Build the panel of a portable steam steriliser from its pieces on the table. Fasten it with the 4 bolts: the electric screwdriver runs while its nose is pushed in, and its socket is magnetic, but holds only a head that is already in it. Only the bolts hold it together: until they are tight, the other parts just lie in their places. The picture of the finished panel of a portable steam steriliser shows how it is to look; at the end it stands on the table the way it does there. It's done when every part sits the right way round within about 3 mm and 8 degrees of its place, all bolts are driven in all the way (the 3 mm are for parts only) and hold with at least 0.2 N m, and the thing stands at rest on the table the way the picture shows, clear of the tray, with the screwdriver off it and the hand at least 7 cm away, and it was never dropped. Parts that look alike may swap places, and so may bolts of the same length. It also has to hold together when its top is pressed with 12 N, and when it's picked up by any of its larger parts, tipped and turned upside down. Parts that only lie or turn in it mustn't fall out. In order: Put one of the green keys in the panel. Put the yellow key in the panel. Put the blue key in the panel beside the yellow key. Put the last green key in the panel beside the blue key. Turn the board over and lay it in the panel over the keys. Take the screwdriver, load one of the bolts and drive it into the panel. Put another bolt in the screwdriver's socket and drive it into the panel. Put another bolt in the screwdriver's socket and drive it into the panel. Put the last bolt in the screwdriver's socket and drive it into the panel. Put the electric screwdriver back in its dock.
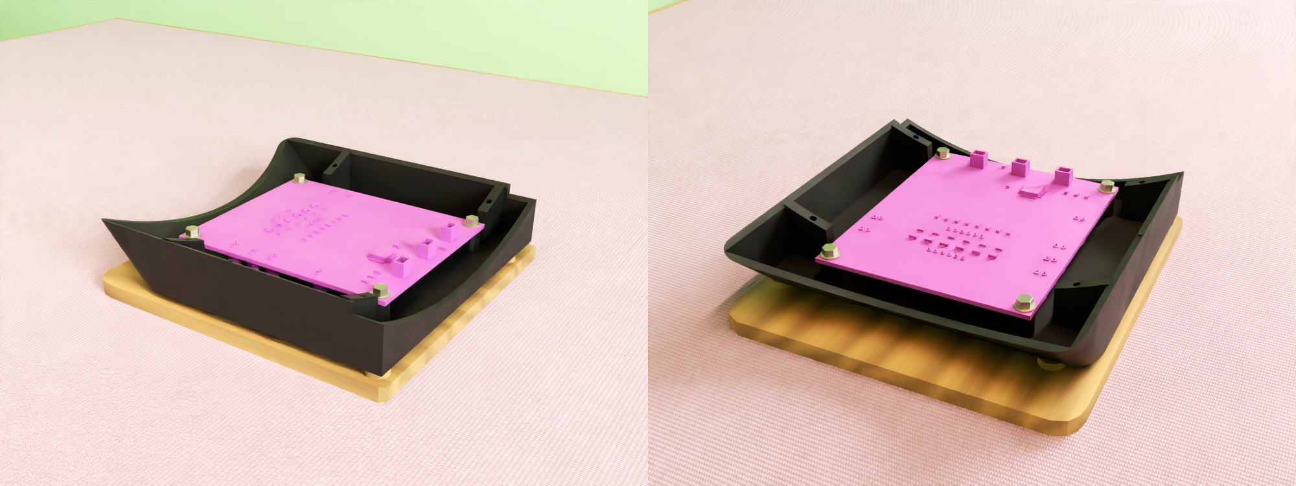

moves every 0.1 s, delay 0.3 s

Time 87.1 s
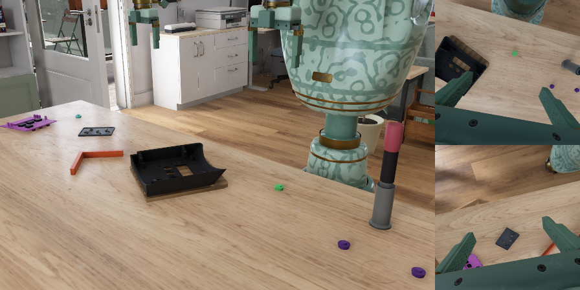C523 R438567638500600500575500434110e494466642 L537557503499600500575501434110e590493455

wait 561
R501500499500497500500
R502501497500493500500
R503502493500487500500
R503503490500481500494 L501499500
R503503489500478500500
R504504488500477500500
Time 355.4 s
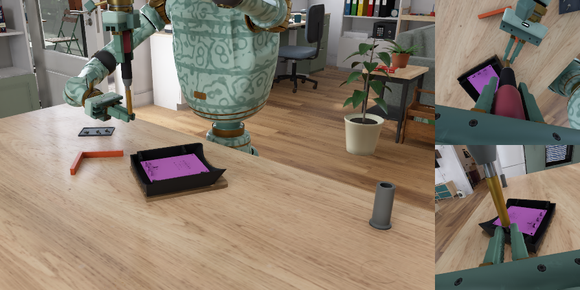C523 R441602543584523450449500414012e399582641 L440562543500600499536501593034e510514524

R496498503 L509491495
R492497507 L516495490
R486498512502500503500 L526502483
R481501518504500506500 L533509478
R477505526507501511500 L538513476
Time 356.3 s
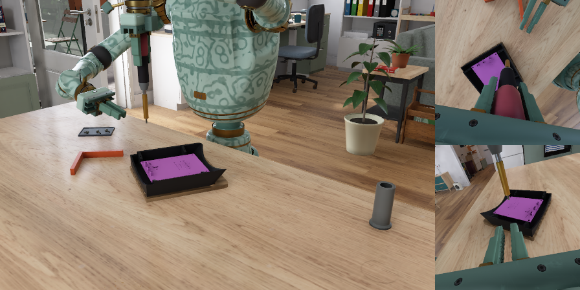C523 R432603551580534451448500415012e392577649 L456563533500600499536501593034e526515517

R471515534514500520500 L537511474
R473514536514500519500 L539513476
R471513537514501520500 L540512475
R470514537514501520500 L536514477
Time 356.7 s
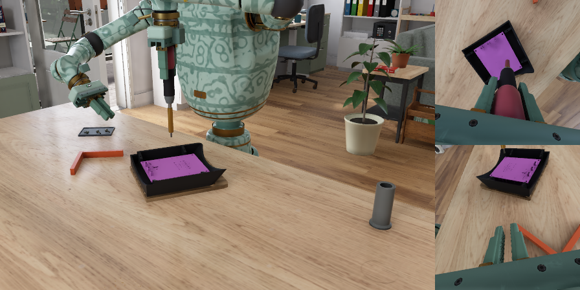C523 R419609565566563459447501415012e384566659 L474570522500600499536501593034e546520513

R469515537514501520500 L531516479
R470514536513500520500 L520517486
R471513536513500520500 L511517493
R471512536513501520500 L504513497
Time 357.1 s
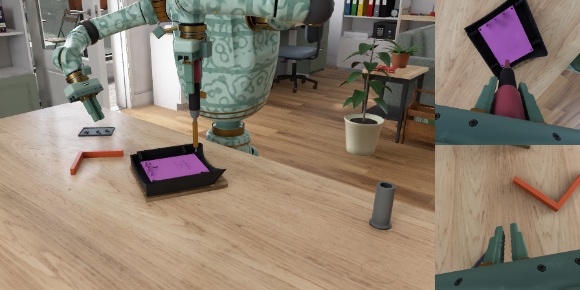C523 R406616581543586474445502417012e380556666 L491576512500600500536500593034e563525515

R473512533512501518503 L501508500
R480513525509501513500
R488514516506500508500
R494512508503500504500
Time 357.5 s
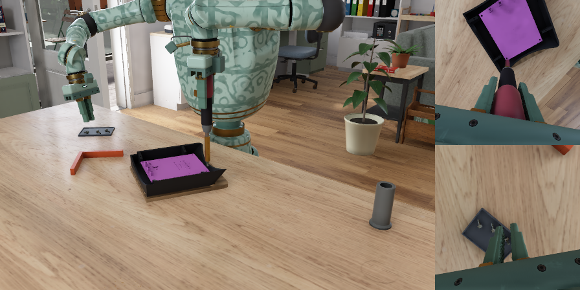C523 R393622596515598491443501418012e378550671 L497584508500600500536500593034e568528516

R498508503501500502503
R500503501501500501497
hold
L500499500
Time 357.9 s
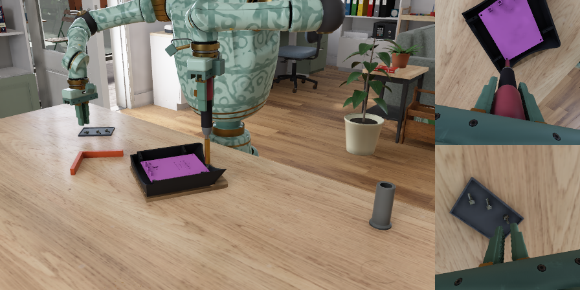C523 R387628603501600500443500418013e378550671 L497585508500600499536500593034e568529516

hold
hold
hold
hold
hold
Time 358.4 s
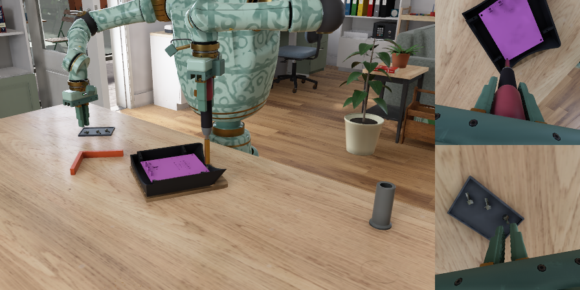C523 R387629603500600500443501418010e378550671 L496585508500600500536500593034e568529516

hold
hold
hold
hold
L500498501
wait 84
R500500501
R500502501500498500500 L500499501
R500505501500495500500 L500500500
R500508500499493500500 L499501500
R500510499499493500500 L499502500
R500509500500495500500 L499502500
R500506500500497500500 L500502499
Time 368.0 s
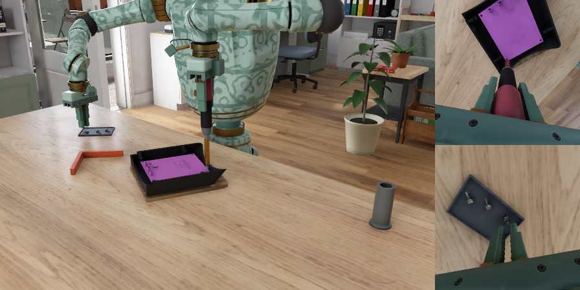C523 R387630604500600501446501416010e378551671 L496585508500600499536500593034e568529516

R501503500 L500501500
R501502501 L501500501
R502501502
R503500502 L500499501
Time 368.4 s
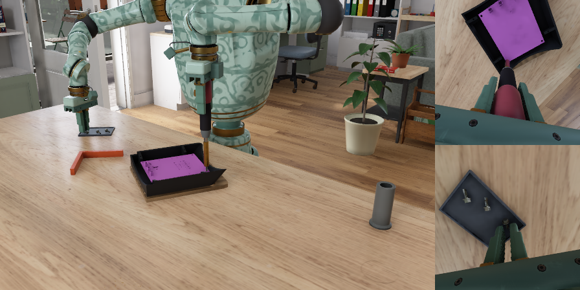C523 R386634603501600500452500412010e379552670 L496587507500600500536500593034e567529516

R505500503 L500499500
R504500503
R502500502
R500501501
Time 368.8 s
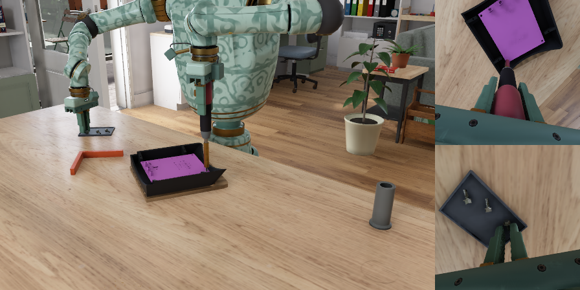C523 R387635604500600500452500412010e379553670 L496587507500600500536500593034e568529516

R499502500
hold
R500500500
R500500500500499500490
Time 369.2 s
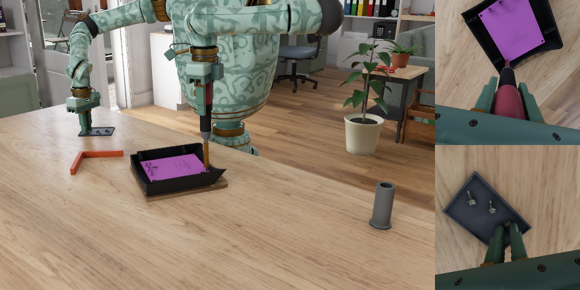C523 R388635605501600500452500412010e379553671 L496588507500600500536500593034e568530516

hold
R500500500500500500500
hold
hold
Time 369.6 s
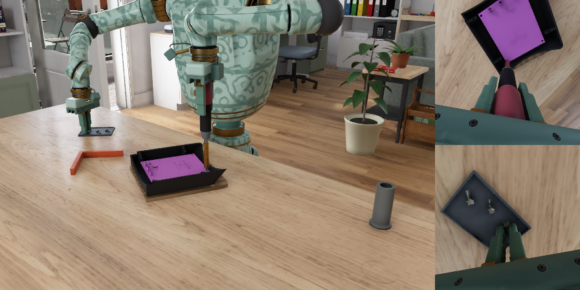C523 R388636604501600500453500412004e379553670 L496588507500600500536500593034e568530516

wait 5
L500499501
L500502501
L500504501
L501505500
L501505500
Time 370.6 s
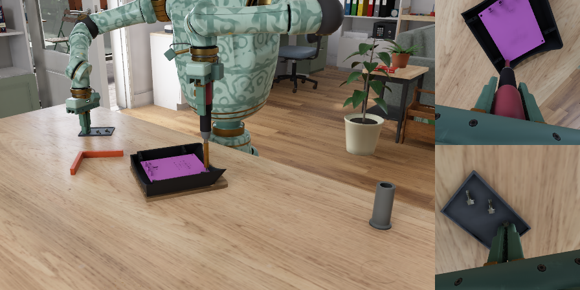C523 R388636604501600500453500412004e379553670 L496588507500600500536500593034e568530516

L501507500
L500506500
hold
hold
